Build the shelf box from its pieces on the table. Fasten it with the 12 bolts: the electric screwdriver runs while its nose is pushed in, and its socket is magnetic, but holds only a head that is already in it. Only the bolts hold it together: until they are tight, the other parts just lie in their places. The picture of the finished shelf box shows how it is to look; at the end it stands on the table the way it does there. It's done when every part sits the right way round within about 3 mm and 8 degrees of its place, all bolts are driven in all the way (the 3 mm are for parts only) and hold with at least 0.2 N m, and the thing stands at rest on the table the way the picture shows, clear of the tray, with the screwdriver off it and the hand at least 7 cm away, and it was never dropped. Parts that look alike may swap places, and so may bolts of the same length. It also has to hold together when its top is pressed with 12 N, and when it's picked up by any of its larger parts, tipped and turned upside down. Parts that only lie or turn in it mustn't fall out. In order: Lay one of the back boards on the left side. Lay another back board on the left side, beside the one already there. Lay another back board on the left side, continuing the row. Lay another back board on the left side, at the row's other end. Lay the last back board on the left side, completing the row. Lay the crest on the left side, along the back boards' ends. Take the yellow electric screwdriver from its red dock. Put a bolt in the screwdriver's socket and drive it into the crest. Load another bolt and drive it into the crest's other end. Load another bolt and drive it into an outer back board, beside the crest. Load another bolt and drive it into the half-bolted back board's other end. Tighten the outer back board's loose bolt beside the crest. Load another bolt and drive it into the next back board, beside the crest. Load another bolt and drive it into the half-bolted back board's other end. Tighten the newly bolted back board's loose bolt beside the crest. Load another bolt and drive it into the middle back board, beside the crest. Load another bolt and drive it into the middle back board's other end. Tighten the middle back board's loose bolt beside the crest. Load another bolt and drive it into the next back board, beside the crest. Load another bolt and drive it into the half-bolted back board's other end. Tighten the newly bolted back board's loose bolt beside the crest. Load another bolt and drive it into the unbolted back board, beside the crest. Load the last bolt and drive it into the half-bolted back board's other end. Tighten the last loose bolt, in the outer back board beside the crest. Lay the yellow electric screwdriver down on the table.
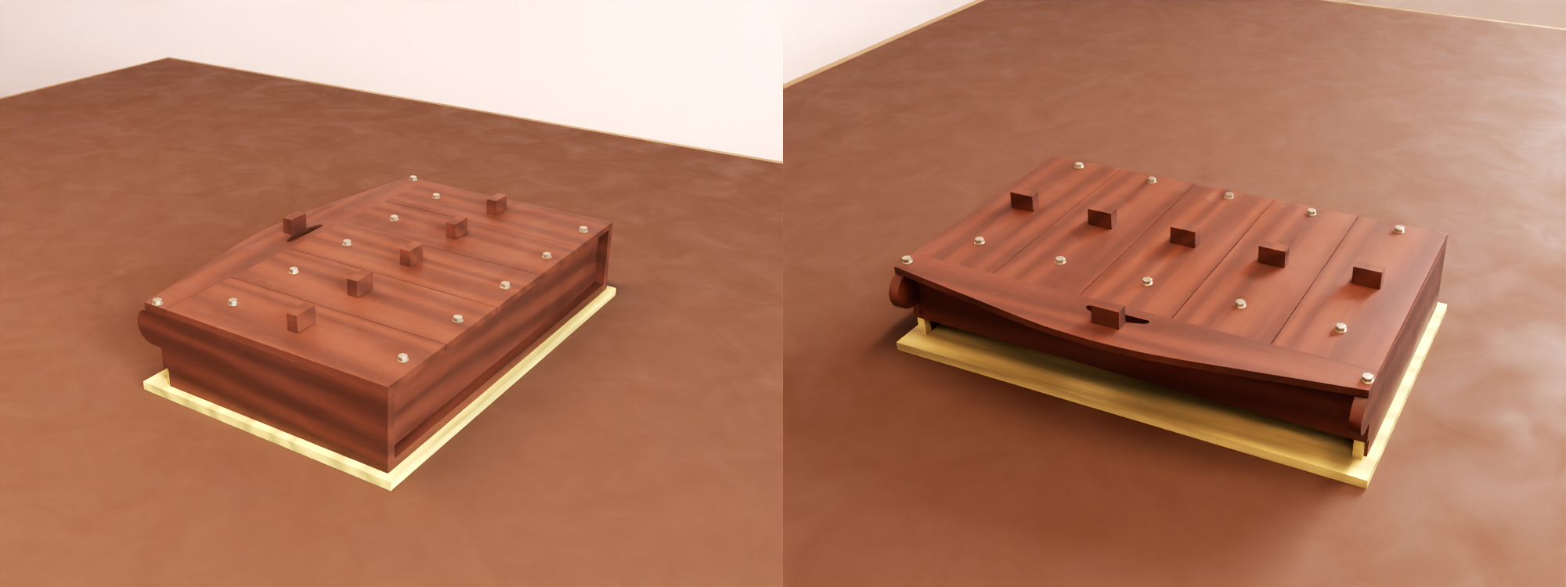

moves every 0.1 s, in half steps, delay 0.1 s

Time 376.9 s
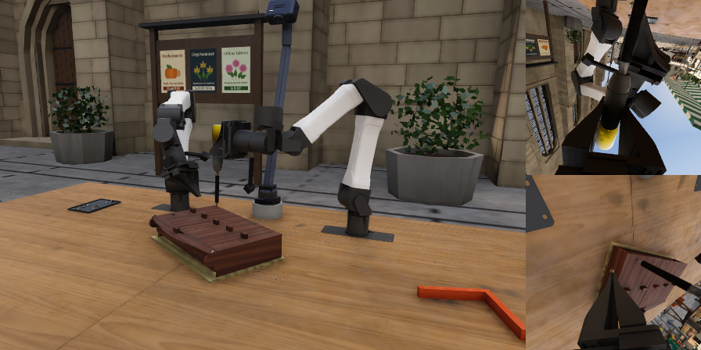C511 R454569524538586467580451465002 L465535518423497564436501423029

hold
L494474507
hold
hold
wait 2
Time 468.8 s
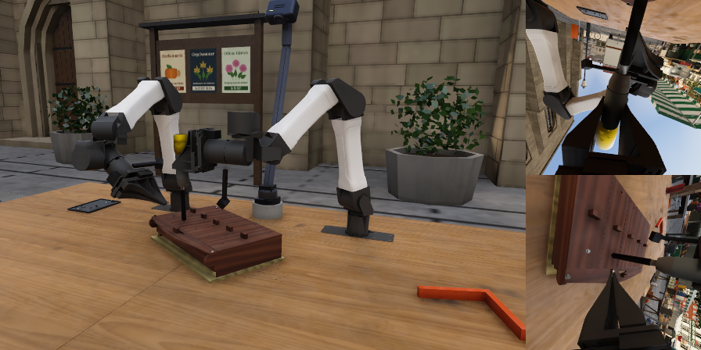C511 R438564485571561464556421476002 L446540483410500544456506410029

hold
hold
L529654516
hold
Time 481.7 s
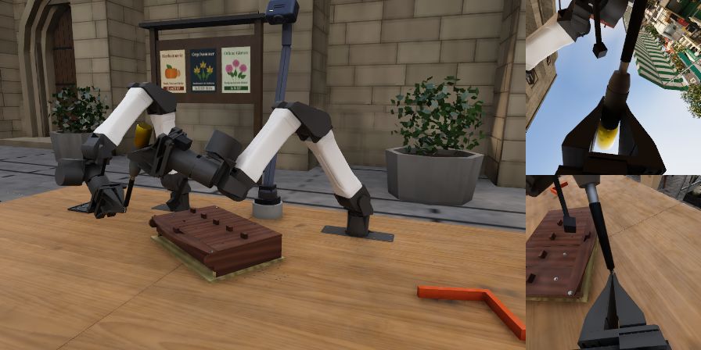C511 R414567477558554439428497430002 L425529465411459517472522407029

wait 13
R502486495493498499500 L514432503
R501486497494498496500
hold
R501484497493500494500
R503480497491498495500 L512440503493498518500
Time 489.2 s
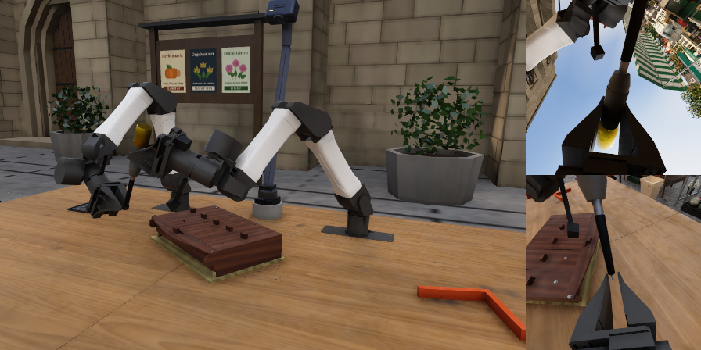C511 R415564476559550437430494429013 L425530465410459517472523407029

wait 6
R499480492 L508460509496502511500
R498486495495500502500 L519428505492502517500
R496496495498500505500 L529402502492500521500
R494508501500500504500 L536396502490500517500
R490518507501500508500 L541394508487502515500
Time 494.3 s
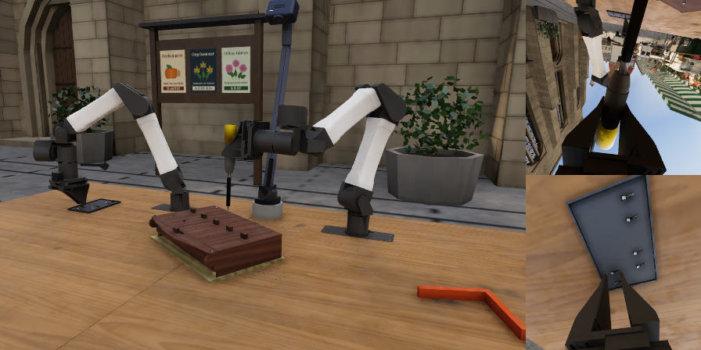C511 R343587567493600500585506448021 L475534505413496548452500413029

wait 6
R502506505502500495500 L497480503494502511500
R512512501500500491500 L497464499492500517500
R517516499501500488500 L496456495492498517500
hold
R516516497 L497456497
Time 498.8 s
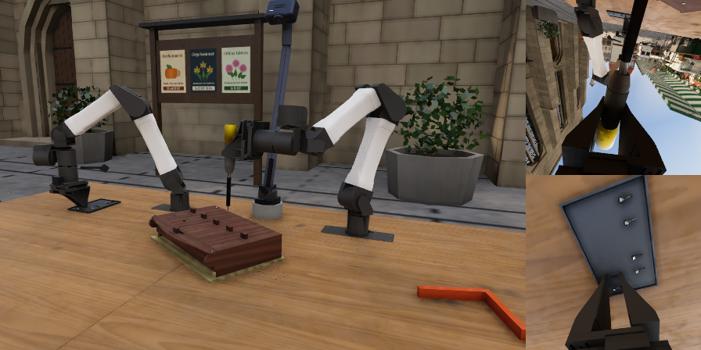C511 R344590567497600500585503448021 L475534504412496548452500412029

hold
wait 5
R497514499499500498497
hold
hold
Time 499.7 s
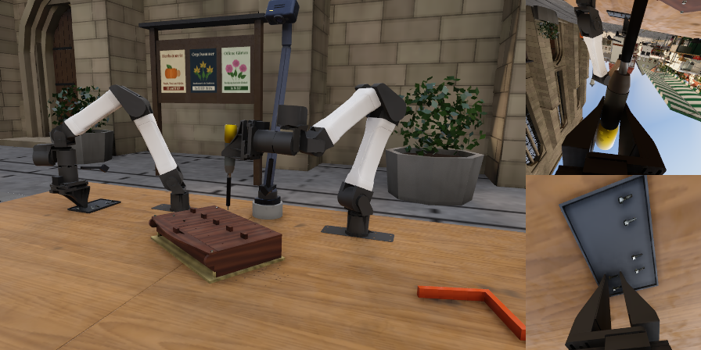C511 R344590567496600500585503448018 L475534504412496548452500412029

R499514498501500497497
hold
R501514497500500496497
hold
R501514497500500496497
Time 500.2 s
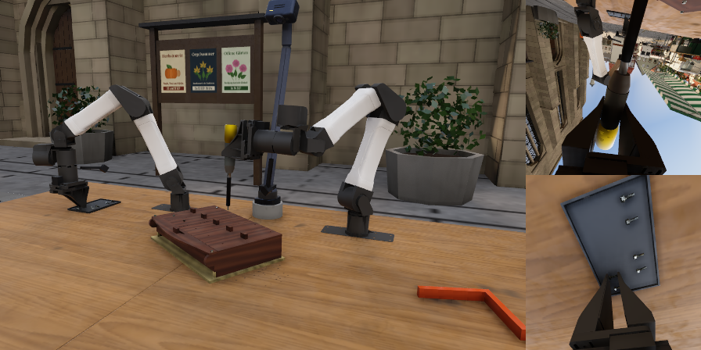C511 R344590567496600500585504448015 L475534504412496548452500412029

hold
R501512497
R499502498500502500500
R495486498498506505500
R493472499498514510500
R494464501497530512500
R496464502496552511500
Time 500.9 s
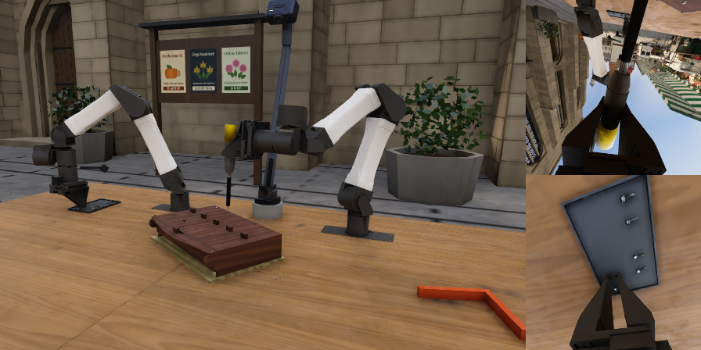C511 R343590567496600500585504448014 L475534504412496548452500412029

R502472504496578506500
R503482507495598502500
R502488510494614501500
R503498512493616499500
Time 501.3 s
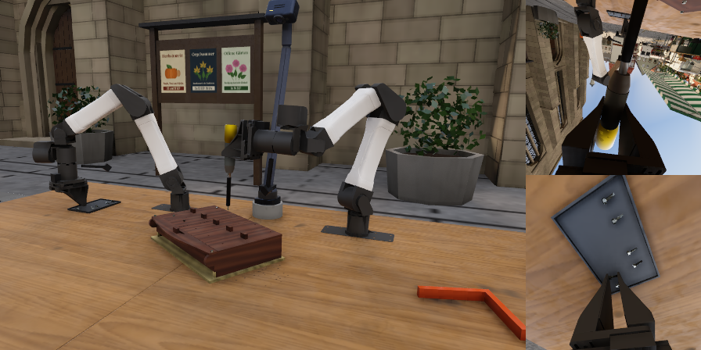C511 R344588567493600500570505429014 L475534504412496548452500412029

R502506510494610496500
R501512508495590493500
R500514504495566493500
R499512503498544495500
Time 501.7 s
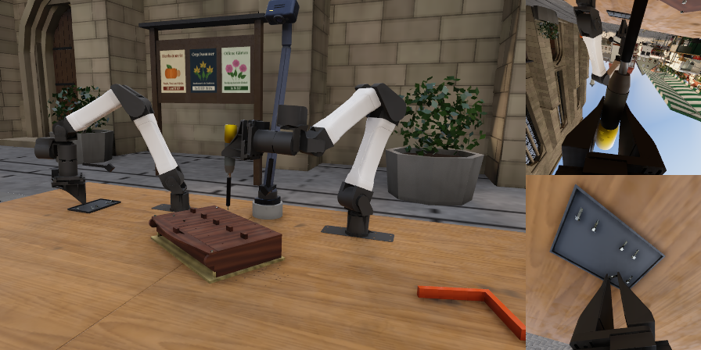C511 R344587570492600501530503405014 L475534504412496548452500412029

R499510503498524495500
R499510503
hold
hold
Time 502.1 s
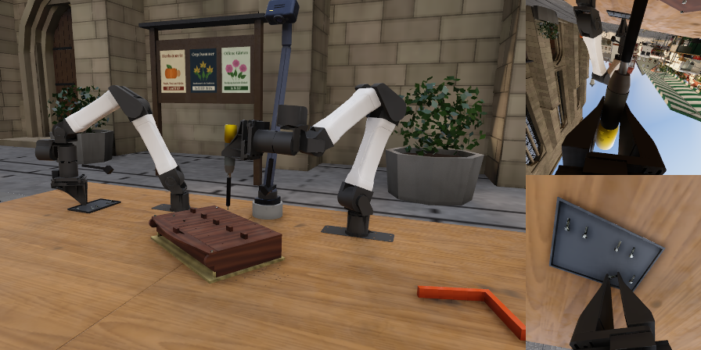C511 R344588570494600501515502401014 L475534504412496548452500412029

hold
hold
hold
hold
hold
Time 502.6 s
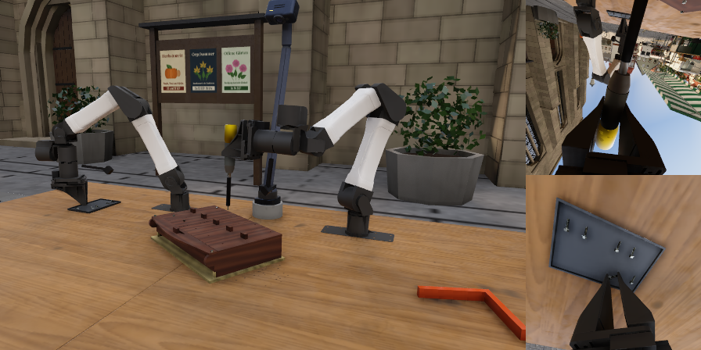C511 R344589570494600501515502401014 L475534504412496548452500412029

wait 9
R499508503500504496500
R499510503
R501514502499504494500
R501514502499504494500
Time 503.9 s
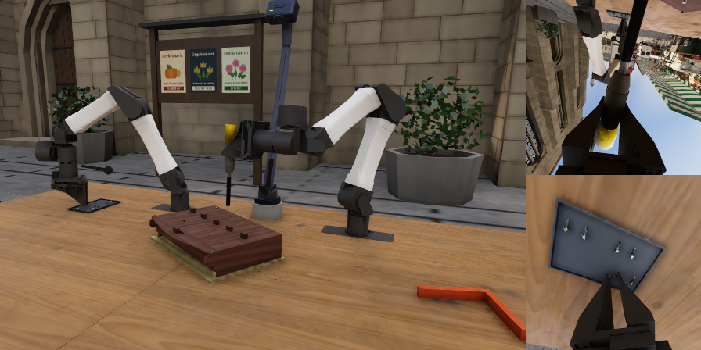C511 R344589570495600501515502401014 L475534504412496548452500412029

hold
R499508503500504496507
hold
hold
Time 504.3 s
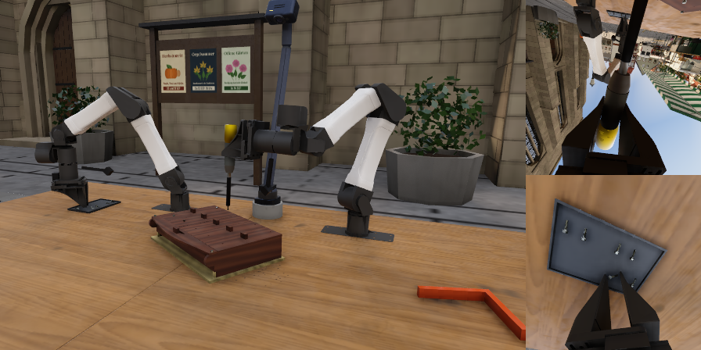C511 R344590570496600501515501401021 L475534504412496548452500412029

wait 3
R496500502499504498500
R491484504500502504500
R489470505500496509503
R491468504500480511500
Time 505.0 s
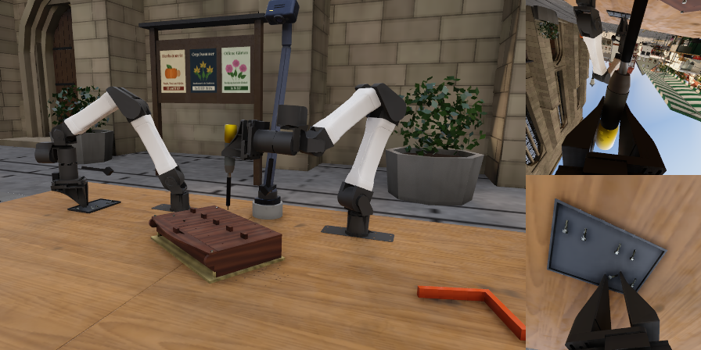C511 R344590570496600501515501401022 L475534504412496548452500412029

R492468506503458512497
R493464510506432513500
R494468511508406514497
R499476512508384509500
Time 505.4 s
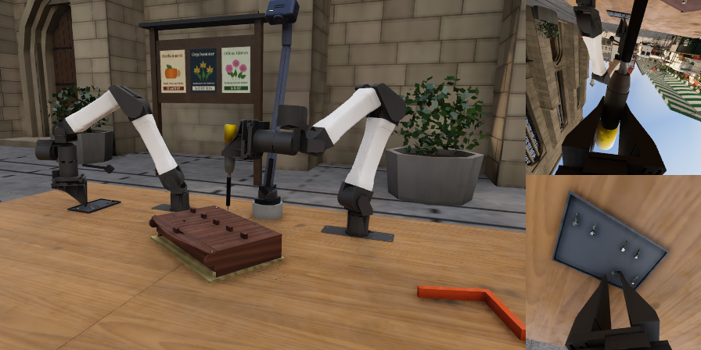C511 R343587571492600501529503404019 L475534504412496548452500412029

R499484507512370508496
R493488503511362506500
R487490499512358508500
R482488493512358508500
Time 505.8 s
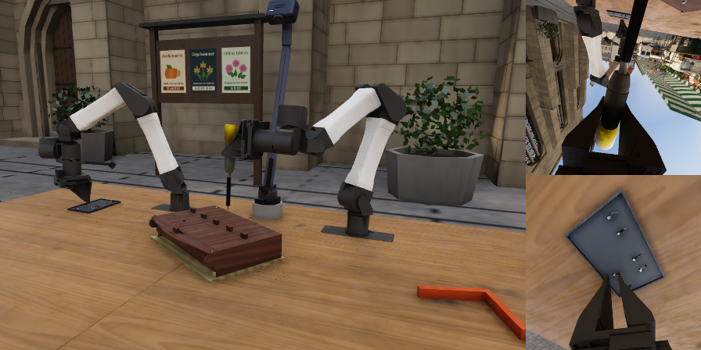C511 R345586572492600500573506432015 L475534504412496548452500412029

R479488487510360509497
R480490480510370507500
R483492477509384505500
R488496477506406504500
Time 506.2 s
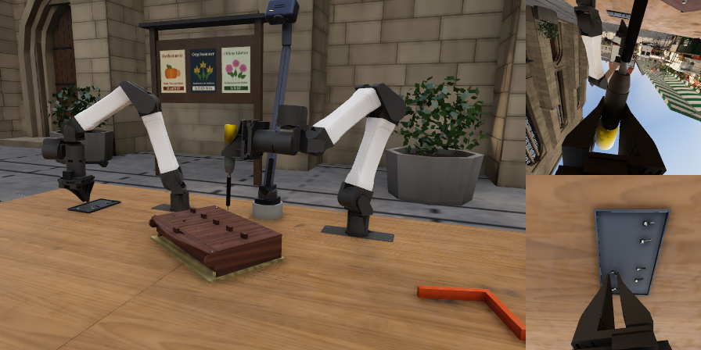C511 R344586571492600500598508483012 L475534504412496548452500412029

R493502479503432503500
R500514485502456499500
R504520489500476496503
R503518492
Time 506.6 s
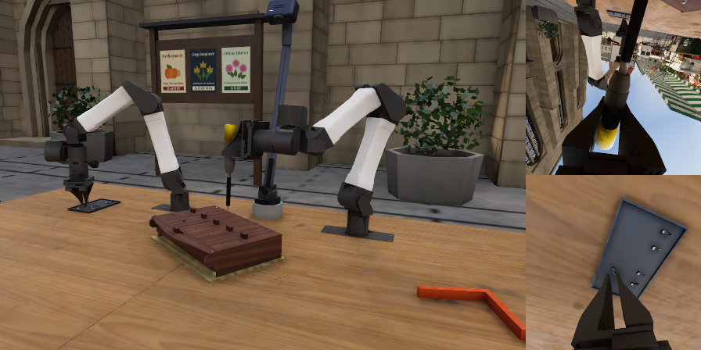C511 R345587569494600500599506513012 L475534504412496548452500412029

R501514493499492498497
hold
hold
hold
hold
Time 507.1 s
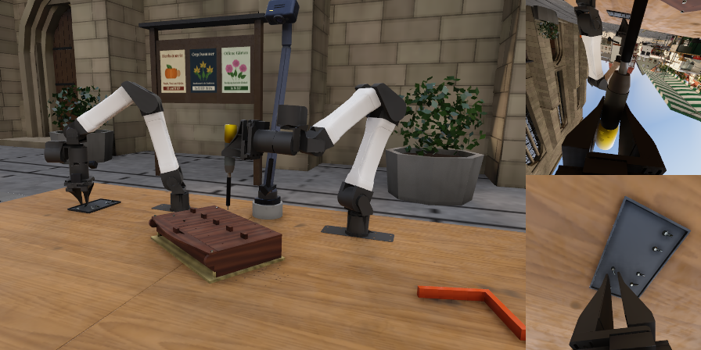C511 R345588569494600500599506515015 L475534504412496548452500412029

hold
hold
hold
hold
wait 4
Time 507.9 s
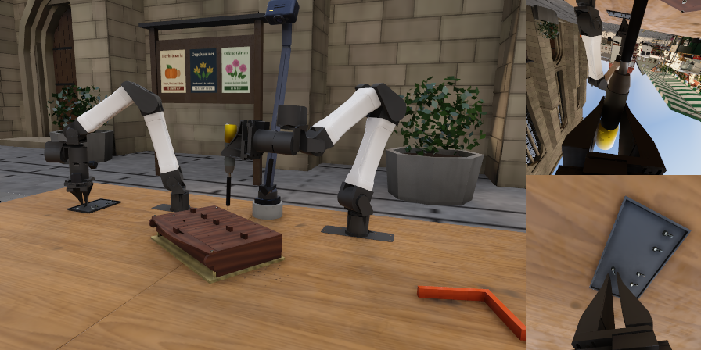C511 R345588569494600500599506516011 L475534504412496548452500412029

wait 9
R501512493
R498514495499498498500
R493516494
R493518494
R493520494501498497500
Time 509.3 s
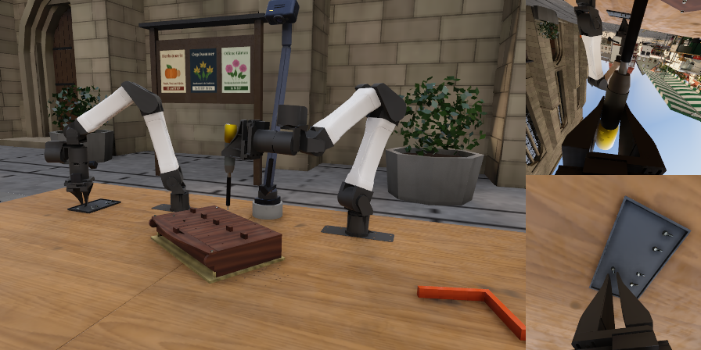C511 R345588569494600500599506516011 L475534504412496548452500412029

R493518494
R495516493501498497500
R495516493
R496516495
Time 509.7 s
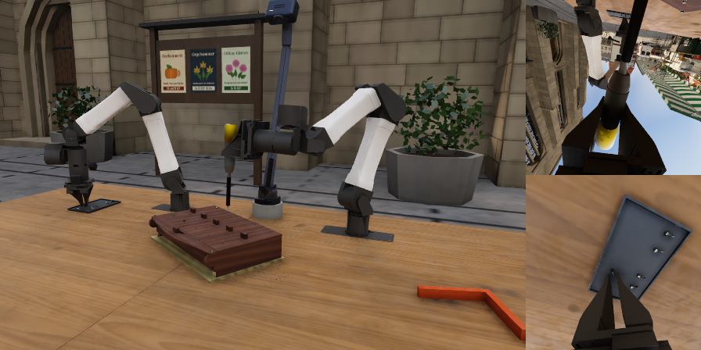C511 R345589569495600500599504516011 L475534504412496548452500412029

hold
hold
hold
hold
hold
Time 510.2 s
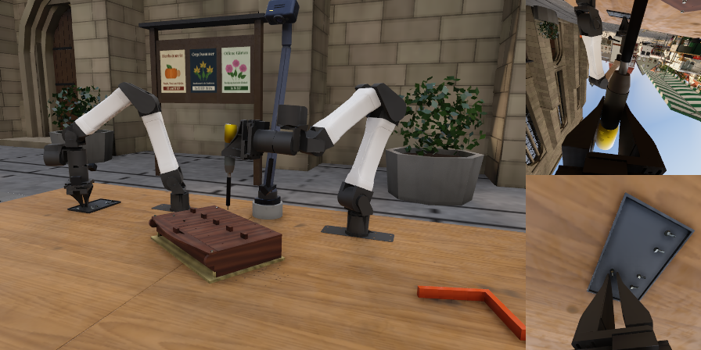C511 R345590569496600500599504516011 L475534504412496548452500412029

hold
hold
hold
hold
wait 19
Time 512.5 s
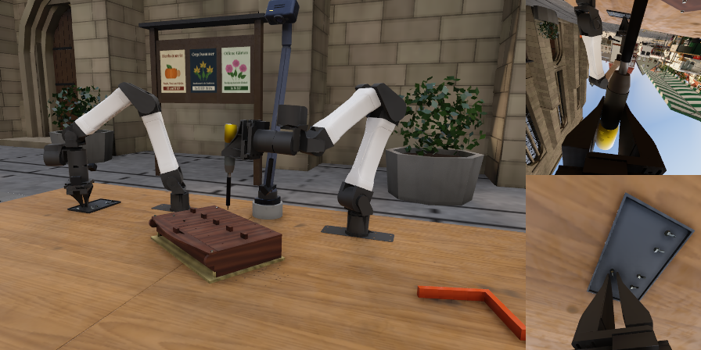C511 R345590569496600500599504516011 L475534504412496548452500412029

hold
hold
hold
hold
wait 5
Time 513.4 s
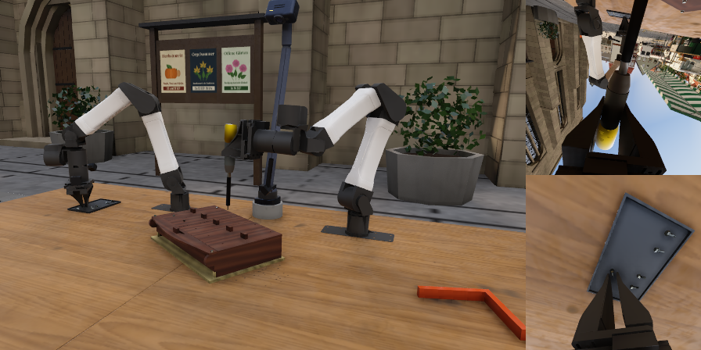C511 R345590569496600500599504516011 L475534504412496548452500412029

hold
hold
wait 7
R494512496500498500497
hold
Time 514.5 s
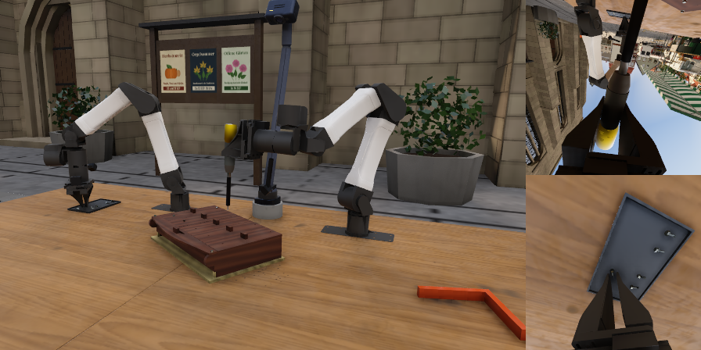C511 R345590569496600500599504516011 L475534504412496548452500412029

R497512497499500498497
R498512496
hold
hold
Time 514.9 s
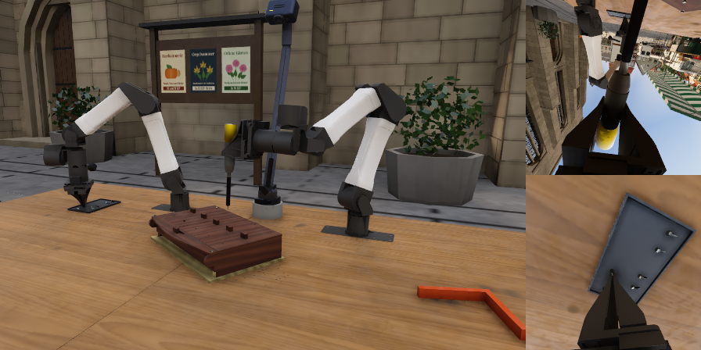C511 R344590569496600500599504516002 L475534504412496548452500412029

R498510496499498498497
R497508497
R494498496499500503500
R489482496500500509507
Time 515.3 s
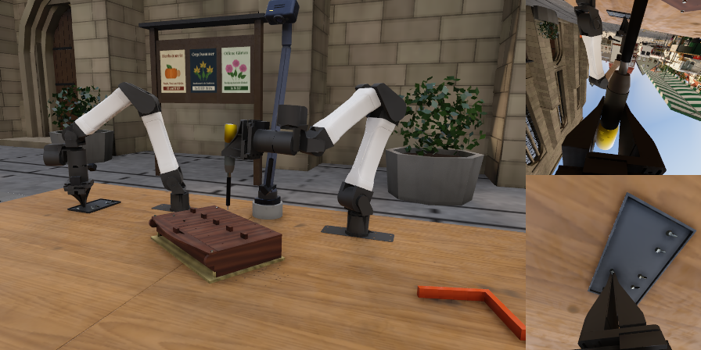C511 R344590569496600500599504516001 L474534504412496548452500412029

R491468489495504513500
R496458480492508517500
R503446462485514522500
R511440436478520525500
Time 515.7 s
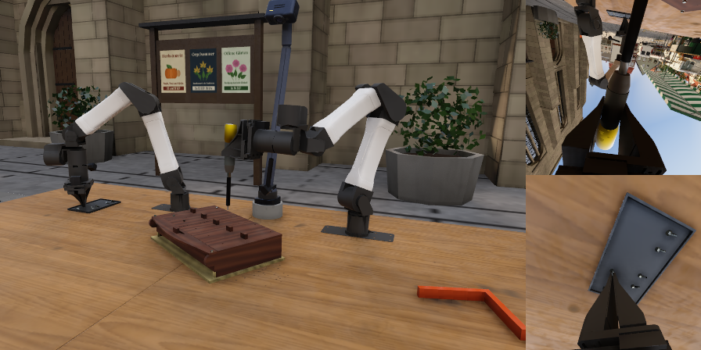C511 R344589568494600500599506515002 L475534504412496548452500412029

R530442408470524522500
R546448381462526519500
R563452365454528516500
R578454359450528511500
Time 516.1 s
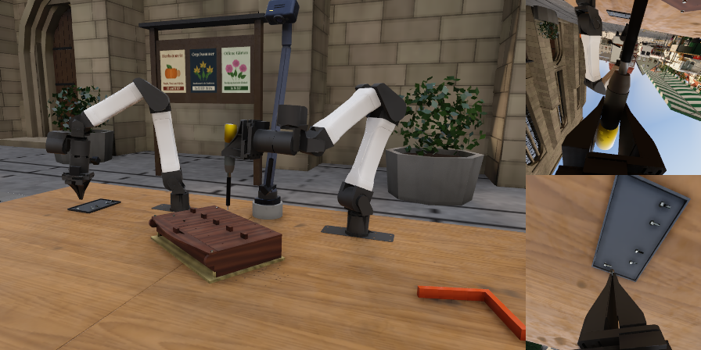C511 R346581559484598492598517508002 L475534504412496548452500412029

R589456360448528505500
R597458368445526500500
R603462376445524494500
R611466384447522488500
